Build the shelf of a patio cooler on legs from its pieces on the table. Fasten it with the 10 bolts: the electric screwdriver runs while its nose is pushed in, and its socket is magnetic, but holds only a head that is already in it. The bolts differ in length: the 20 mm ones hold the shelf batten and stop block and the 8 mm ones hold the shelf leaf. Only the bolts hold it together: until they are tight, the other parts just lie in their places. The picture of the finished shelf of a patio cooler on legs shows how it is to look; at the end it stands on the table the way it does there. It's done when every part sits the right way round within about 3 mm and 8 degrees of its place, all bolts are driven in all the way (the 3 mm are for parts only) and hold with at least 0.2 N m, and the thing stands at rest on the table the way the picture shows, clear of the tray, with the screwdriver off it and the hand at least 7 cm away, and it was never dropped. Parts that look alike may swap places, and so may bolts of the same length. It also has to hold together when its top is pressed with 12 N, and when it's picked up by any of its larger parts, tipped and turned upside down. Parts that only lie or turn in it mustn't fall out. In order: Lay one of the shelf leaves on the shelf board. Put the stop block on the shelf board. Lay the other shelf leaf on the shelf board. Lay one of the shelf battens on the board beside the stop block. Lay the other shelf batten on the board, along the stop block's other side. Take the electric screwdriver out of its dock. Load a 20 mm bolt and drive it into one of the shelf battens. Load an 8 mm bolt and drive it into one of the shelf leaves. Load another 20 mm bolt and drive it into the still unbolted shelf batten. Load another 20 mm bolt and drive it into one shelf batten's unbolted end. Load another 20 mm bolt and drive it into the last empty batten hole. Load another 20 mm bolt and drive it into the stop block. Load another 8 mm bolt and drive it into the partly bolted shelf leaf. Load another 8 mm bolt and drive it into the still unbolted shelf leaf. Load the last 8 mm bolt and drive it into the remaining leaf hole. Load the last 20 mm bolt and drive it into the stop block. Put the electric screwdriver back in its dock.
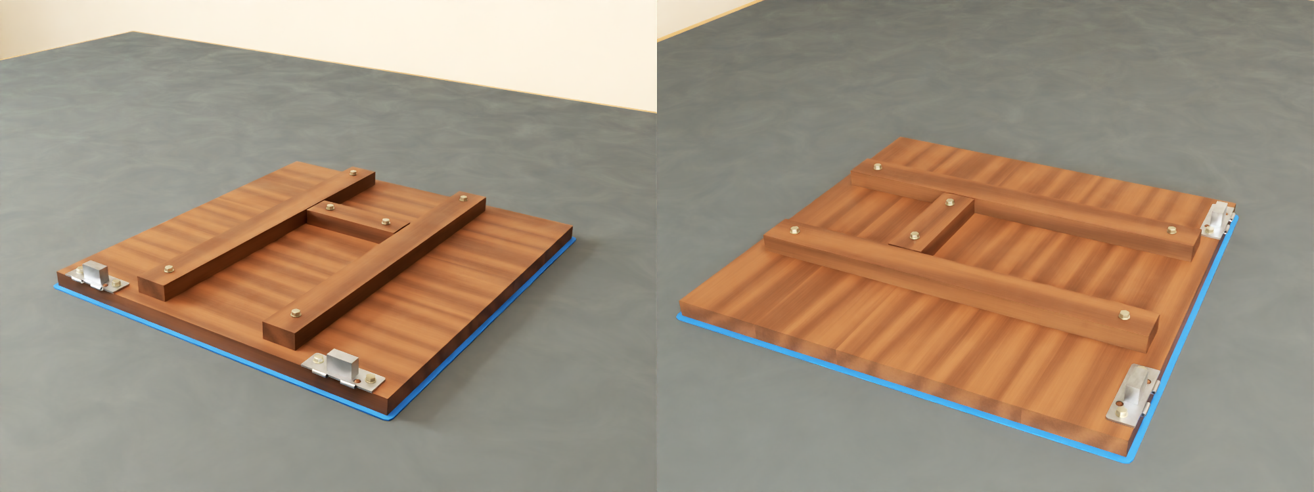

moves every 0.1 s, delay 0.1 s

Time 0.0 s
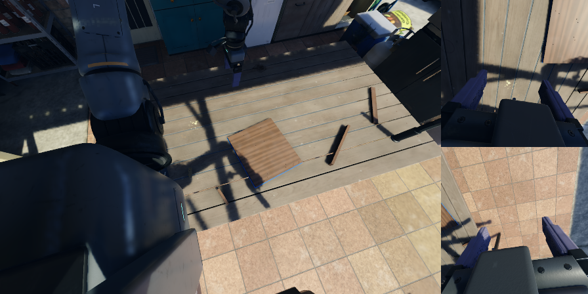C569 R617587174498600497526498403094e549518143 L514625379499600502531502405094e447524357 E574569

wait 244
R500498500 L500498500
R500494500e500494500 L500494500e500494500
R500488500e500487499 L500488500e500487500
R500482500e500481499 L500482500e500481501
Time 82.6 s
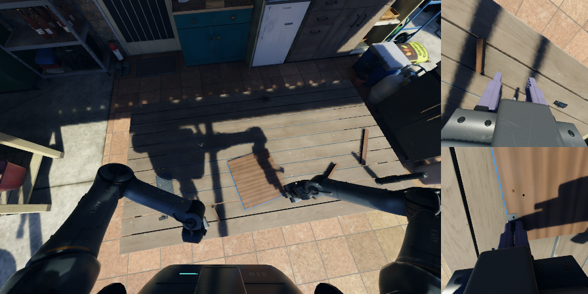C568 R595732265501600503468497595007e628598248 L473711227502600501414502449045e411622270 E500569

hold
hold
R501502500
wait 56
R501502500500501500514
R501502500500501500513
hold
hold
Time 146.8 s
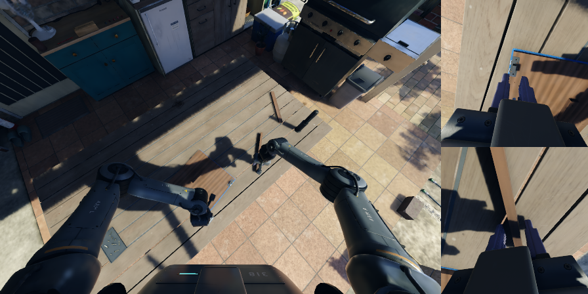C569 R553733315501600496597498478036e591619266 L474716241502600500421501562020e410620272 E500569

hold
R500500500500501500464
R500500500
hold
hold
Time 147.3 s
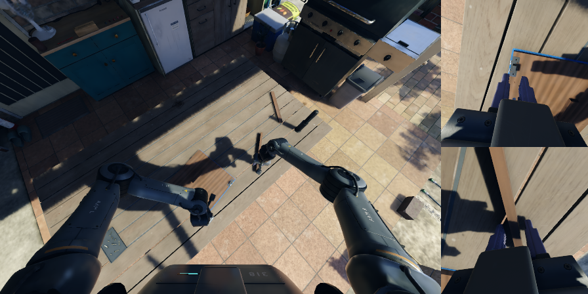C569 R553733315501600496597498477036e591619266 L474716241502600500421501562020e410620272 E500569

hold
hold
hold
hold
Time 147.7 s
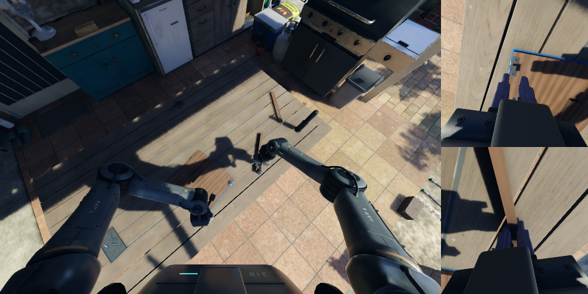C569 R553733315501600496597498477013e591619266 L474716241502600500421501562020e410620272 E500569

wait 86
R500497500 L500500500500499500524
R500487500500499499500 L500499502501493503500
R502476498500497499500 L500498504502487506500
R505467492499491499500e523483500 L501497506502480508500e525506503
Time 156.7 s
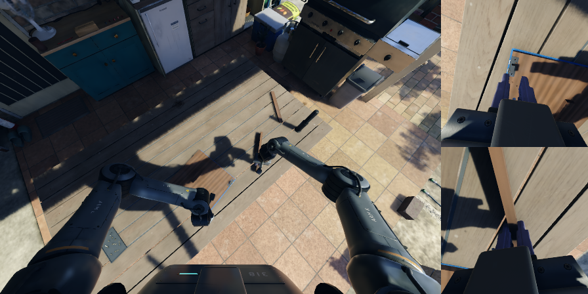C569 R553727315502600496598497479013e594617266 L474715242497600501416497553031e414621272 E500569

R507465484498483498500 L500496507502475510500e536498511
R508472478497476497500 L500495508501472512500e543489517
R509481473496470496500 L499494507499471513500e544483519
R508486472496468496500 L499493506498471514500e539480517
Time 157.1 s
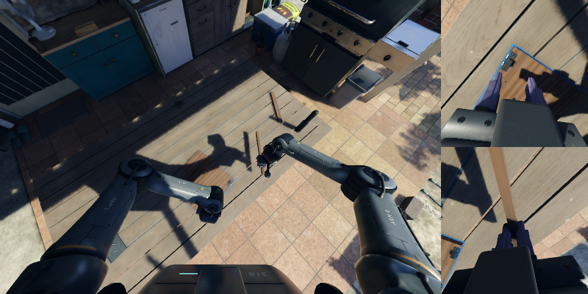C569 R556715304508600494599493514013e604610265 L475713245481598498403481515044e430618278 E500569

R506488476497468495500 L500493505496471513500e533479515
R504489478498468495500 L501493505495470512500e526477514
R502488479498468495500 L500493505494470512500e520478512
R499488481499468494500 L502493505492471511500e515479510
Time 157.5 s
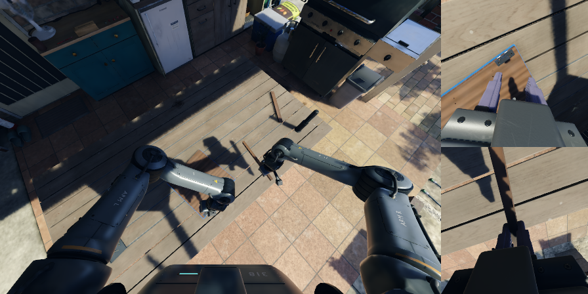C569 R559709293518598497579488560013e608605265 L476710248467592479411463474044e441608284 E500569

R497489484500468494500 L503493504491471509500e508483508
R494489485501468495500 L503493504490471508500e501487506
R491488487502468495500 L504493504489471507500e493493504
R489488489502468495500 L505493505489470506500
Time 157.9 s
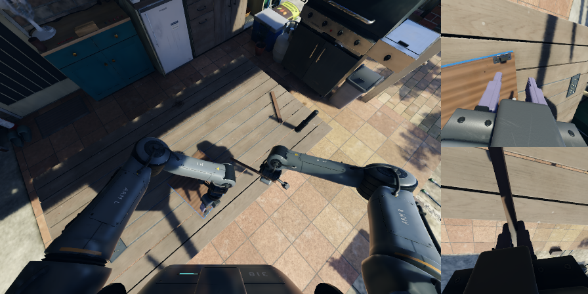C569 R558705285525596510539481590013e607603267 L479707250471583452436446446044e442603287 E500569

R487488491502468495500 L505492505488471505500
R485488493503468496500 L506492504487471503500
R483488494504467496500 L507492504487471502500
R480488496504467497500 L507493505487471501500
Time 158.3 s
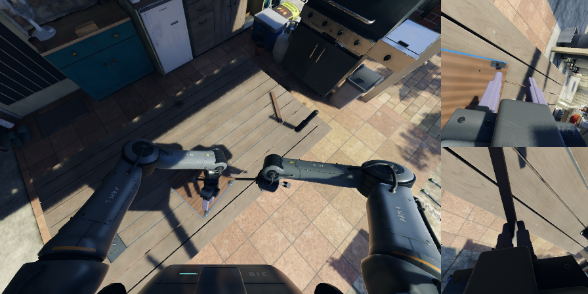C569 R553699282522594526489476596013e606602269 L481704253494570429467432435044e432606285 E500569

R477488497505468498500e496494507 L508493507488471499500
R474488499505468498500 L509492508488470497500e463511489
R471488500505469499500 L509492508488470496500
R471488500505471500500 L509492509488471495500
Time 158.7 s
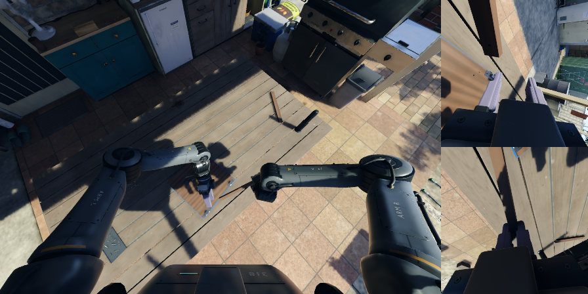C569 R542694282509591541445470578013e604598272 L485700258530556423494420440044e416611280 E500569

R473490500504473500500 L509492510489471493500
R478492501503479500500 L509492511490470492500
R485495501502487501500 L510493509491471491500
R493498500501494501500 L518498501493477492500
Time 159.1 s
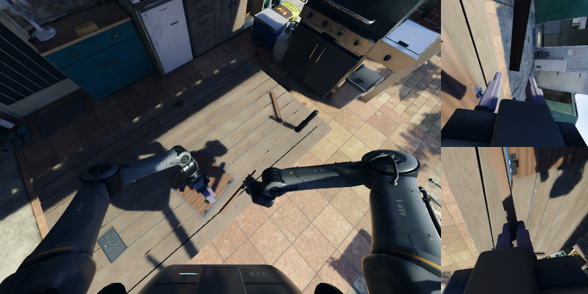C569 R533691283495588546423467555013e604595274 L488698263567539437508412454044e399619267 E500569

L525502494495483494500
L524504491498491497500
R500499501500500500500 L516505491500497499500
R500499501 L509502495
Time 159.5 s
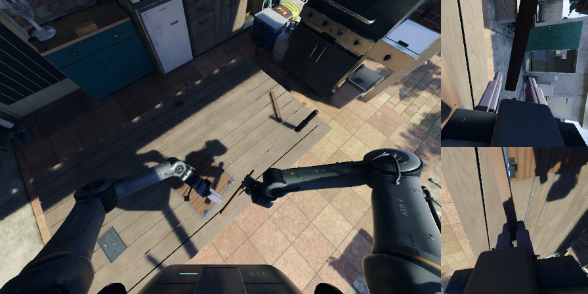C569 R533691283494588547423466554013e605594274 L497699260578532447510409460044e397626259 E500569

hold
hold
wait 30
L504502498
L509505494
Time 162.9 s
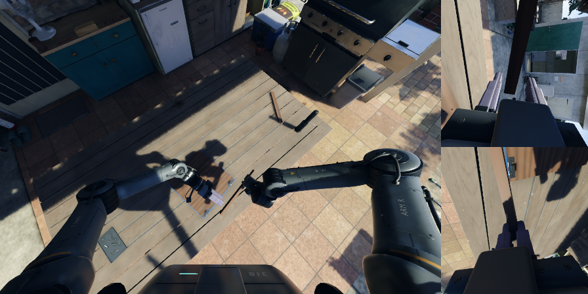C569 R533691283494588547423466554013e605594274 L498699259578532447510409459044e397626259 E500569

L514506491
L515507490
L514507491
L511505492
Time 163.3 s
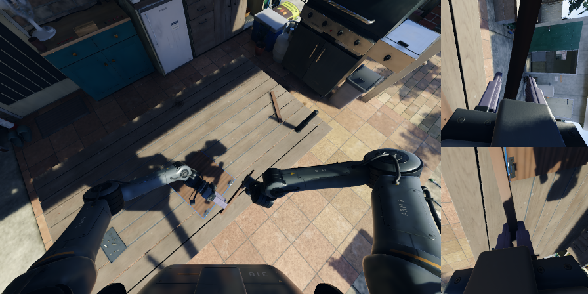C569 R533691283494588547423466554013e605594274 L504702255578532447510409459044e402630257 E500569

L507503495
hold
hold
L500500500500500500460
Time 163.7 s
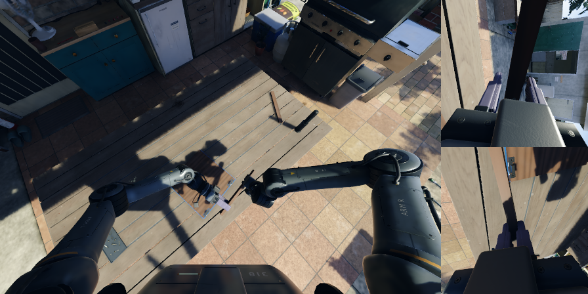C569 R533691283494588547423466554013e605594274 L506703254578532447510409459044e403631257 E500569

L500500500500500500460
L500500500500500500460
hold
L500500500500500500471
R500500500
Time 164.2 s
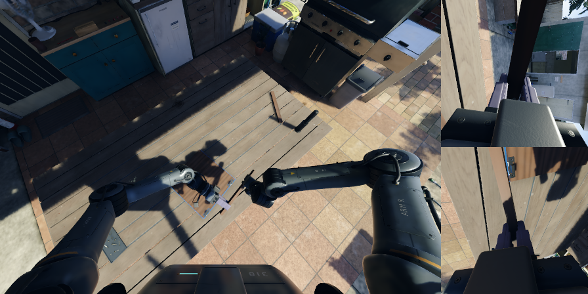C569 R533691283494588547423466554013e605594274 L506703254578532447510409459026e403631257 E500569

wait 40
R500500500500500500520
hold
hold
hold
hold
hold
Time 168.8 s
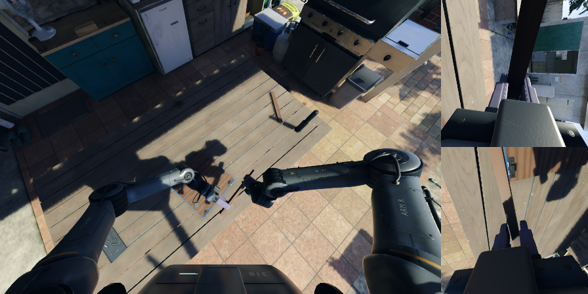C569 R533691283494588547423466554033e605594274 L506703254578532447510409459025e403631257 E500569

R500498499 L500501501500499500500
R501492496 L498505505501496502500
R501487494 L495509507503492505500
R500487494 L493509508505486508500
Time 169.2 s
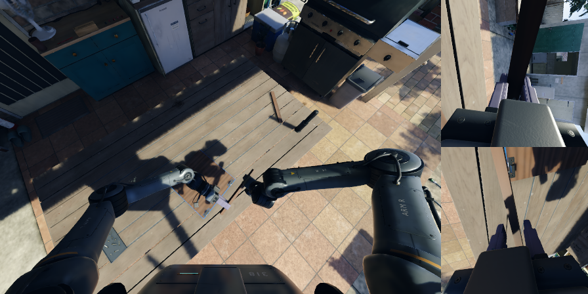C569 R533688282494588547423466554033e605594273 L506705255580535451514410459025e400631254 E500569

R500489494 L490508508506481512500
R500494496 L488507508506478515500
R500498499 L487506509505476516500
L486506509504475516500
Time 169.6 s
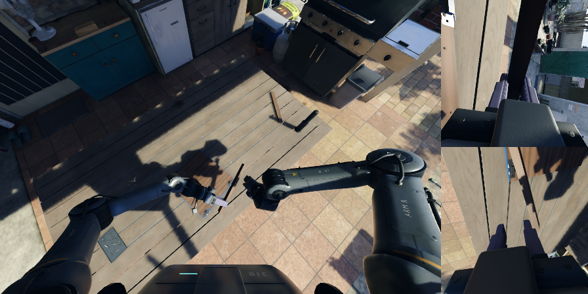C569 R533684280494588547423466554033e605594274 L501708259581554478543419460025e387631240 E500569

R500500500 L485506508502475516500
L485506507501476517500
L485506507499476517500
L483506507497476517500e498503487
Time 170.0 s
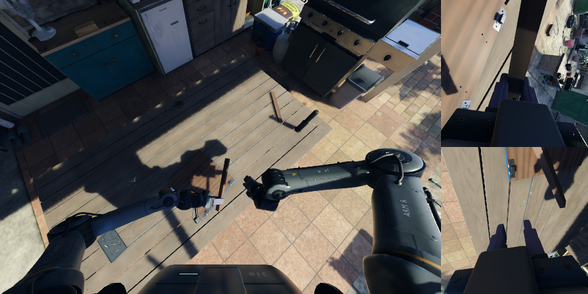C569 R533684280494588547423466554033e605594274 L493711262567574508574435481025e381630229 E500569

Re498498503 L483506506496476517500
L484505505495476516500
L484505503493476515500
L483505502491476515500
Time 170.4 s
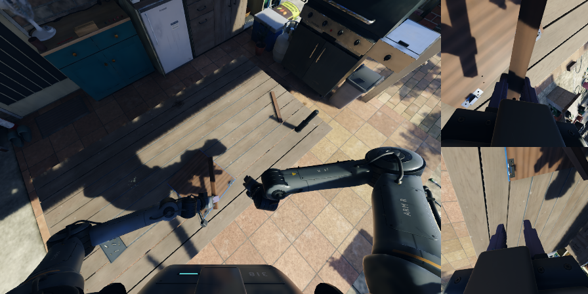C569 R533684280494588547423466554033e604593275 L486713264544587521588453511025e382632226 E500569

L484505502490477514500
L485505501489478513500
L486505501489478511500
L487505501489480510500
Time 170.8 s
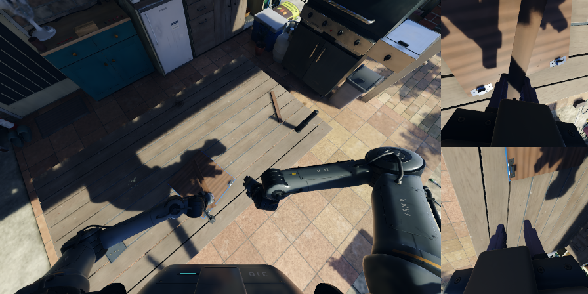C569 R533684280494588547423466554033e604593275 L477715264514597517583479552025e394641218 E500569

L488508500489481509500
L489515498489483507500
L491519497490485505500e533510488
L495519499494491503500
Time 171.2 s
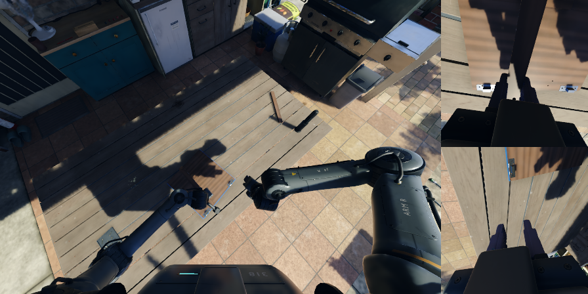C569 R533684280494588547423467554033e604593275 L472718264501600505568496573025e408647208 E500569

L499515501
L500508500
L500502499500500500500
hold
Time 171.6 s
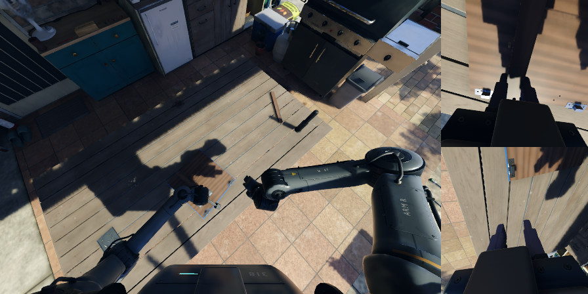C569 R533684280494588547423466554033e604593274 L471725264498600499562502578025e410648210 E500569

hold
hold
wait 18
L500503500
L501510500
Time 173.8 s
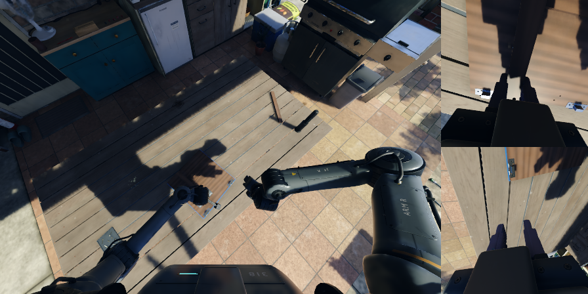C569 R533684280494588547423466554033e604593274 L471725264498600499562502578025e410648211 E500569

L500514501
L499512501
L500509500
L500508500
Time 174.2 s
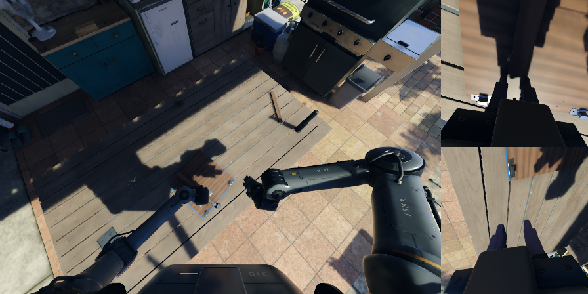C569 R533684280494588547423466554033e604593274 L471730264497600500562502578025e408647215 E500569

L499506500
hold
hold
hold
hold
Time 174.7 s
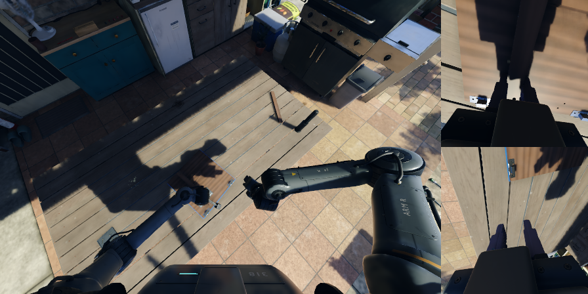C569 R533684280494588547423466554033e604593274 L471731264498600500562502578025e408647215 E500569

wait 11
L499505499
L498505498
hold
L498506497
hold
hold
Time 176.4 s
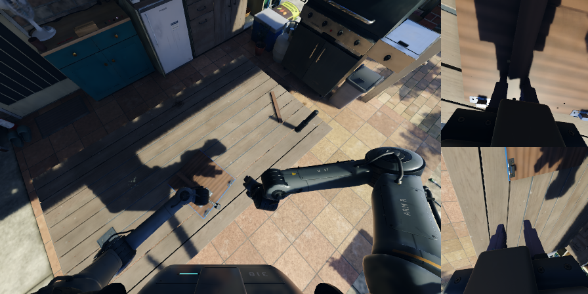C569 R533684280494588547423466554033e604593274 L471731264498600500562501578025e408647214 E500569

L498506498
hold
hold
hold
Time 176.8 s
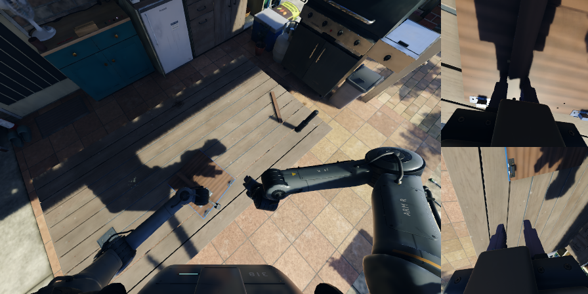C569 R533684280494588547423466554033e604593274 L471731264498600500562501578025e408647214 E500569

hold
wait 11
L499505498
L498502498
L498500498
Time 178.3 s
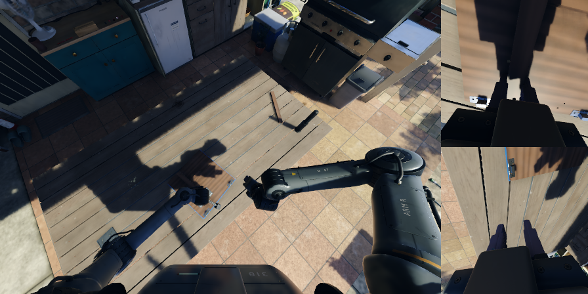C569 R533684280494588547423466554033e604593274 L471731264498600500562501578025e408647214 E500569

L498500498498500500500
L500502500
L501504500
L500504501
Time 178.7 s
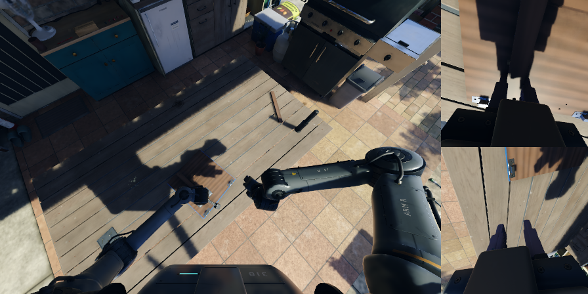C569 R533684280494588547423466554033e604593275 L470731263498600497562503578025e409647213 E500569

hold
hold
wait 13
L501503502
L502503503
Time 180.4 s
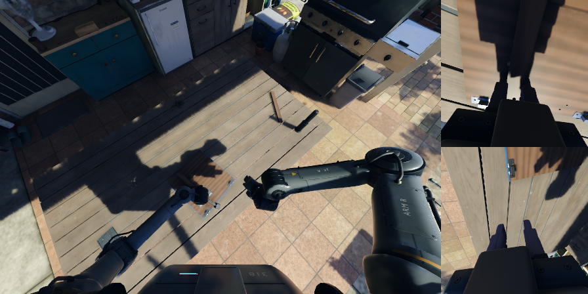C569 R533684280494588547423466554033e604593274 L470731263499600497562503578025e409647214 E500569

hold
L503503503
hold
hold
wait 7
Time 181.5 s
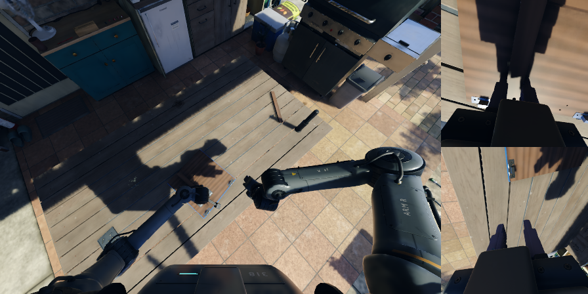C569 R533684280494588547423466554033e604593275 L470731263498600497562504578025e410648214 E500569

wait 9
L503502503
L503499503
L503498503
L501499502501500500500
L500501501
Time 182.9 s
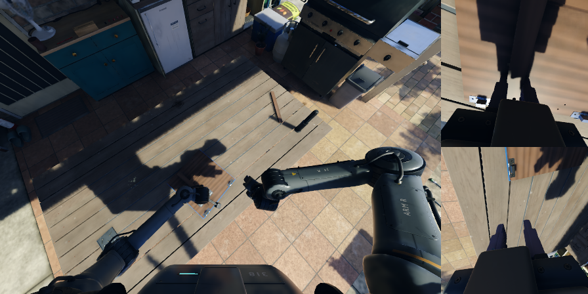C569 R533684280494588547423466554033e604593275 L471731264498600498562503579025e410648214 E500569

L500503501501501500500
L501503501501500500500
hold
hold
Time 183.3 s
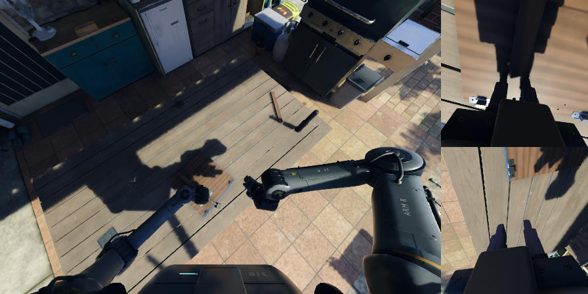C569 R533684280494588547423466554033e604593275 L471732264499600498562502578025e409647214 E500569

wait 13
L500503500
hold
L499503499
L498502499
hold
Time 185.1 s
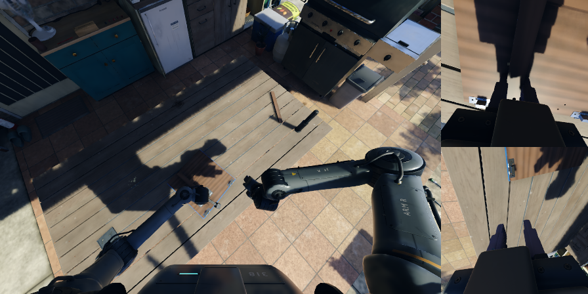C569 R533684280494588547423466554033e604593274 L471731264499600499562502578025e409647214 E500569

L498502498
L498502499
hold
L499502499
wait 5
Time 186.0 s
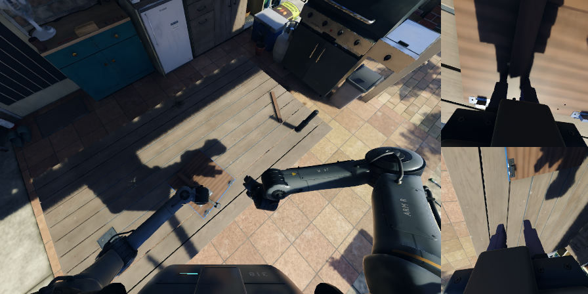C569 R533684280494588547423466554033e604593274 L471731264499600499562502578025e409647214 E500569

hold
hold
hold
hold
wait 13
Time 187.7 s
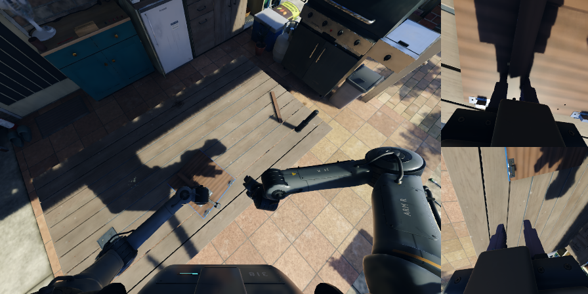C569 R533684280494588547423466554033e604593274 L471731264499600499562502578025e409647214 E500569

hold
hold
hold
hold
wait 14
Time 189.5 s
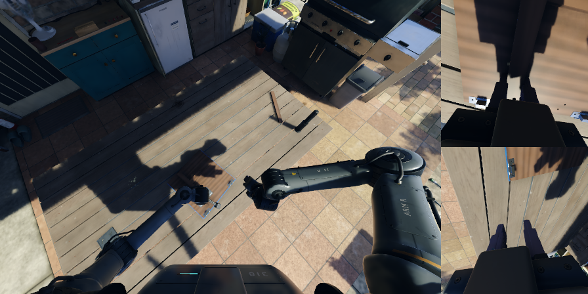C569 R533684280494588547423466554033e604593274 L471731264499600499562502578025e409647214 E500569

hold
hold
hold
hold
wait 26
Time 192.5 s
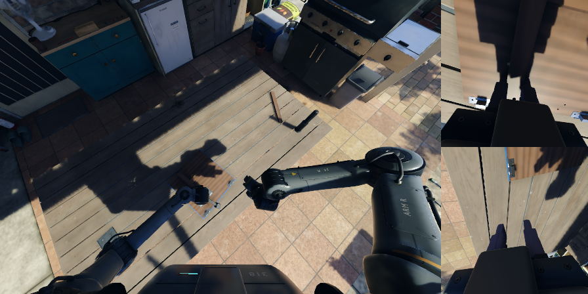C569 R533684280494588547423466554033e604593274 L471731264499600499562502578025e409647214 E500569

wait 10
L499502500501500501515
L500502500501500501509
L501501500
L501500501
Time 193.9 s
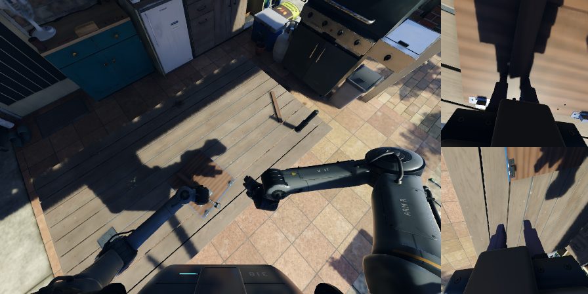C569 R533684280494588547423466554033e604593274 L471731264498600499562502578025e409647214 E500569

L500499500e498499504
L500498500500500500500
L499497500
hold
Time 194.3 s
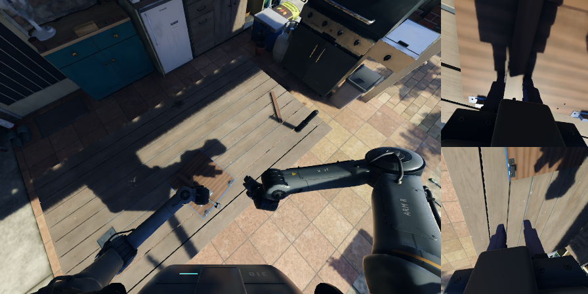C569 R533684280494588547423466554033e604593274 L471731264498600499562502579034e409647214 E500569

hold
hold
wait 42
L499500500
L498500499
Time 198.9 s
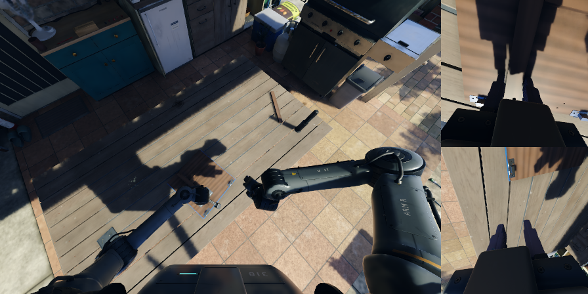C569 R533684280494588547423466554033e604593274 L471730264498600499562502578034e409647214 E500569

hold
L499500499
hold
hold
hold
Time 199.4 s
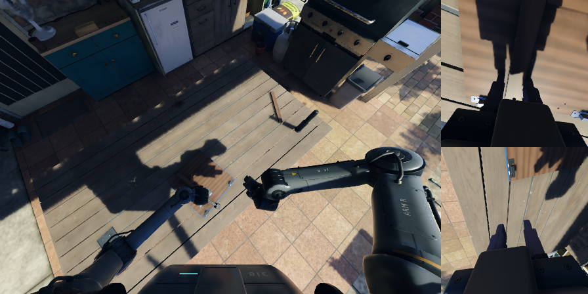C569 R533684280494588547423466554033e604593274 L470730264498600499562502578034e408647214 E500569

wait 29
L500500500500500500466
hold
hold
hold
hold
hold
hold
hold
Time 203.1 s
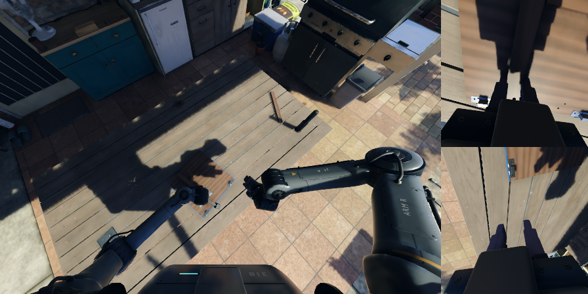C569 R533684280494588547423466554033e604593274 L470730264498600499562502578025e408647214 E500569

hold
hold
hold
hold
hold
hold
hold
hold
hold
hold
hold
hold
hold
hold
hold
hold
hold
hold
hold
hold
hold
hold
hold
hold
hold
hold
hold
hold
hold
hold
hold
hold
L500501500
L500502500
L500502500500501500500
hold
hold
hold
L500502500500500500500
L500502500500499500500
hold
hold
hold
L500502500500500500500
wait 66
L500502500
hold
hold
hold
hold
hold
hold
hold
hold
hold
hold
L500502500501500500515
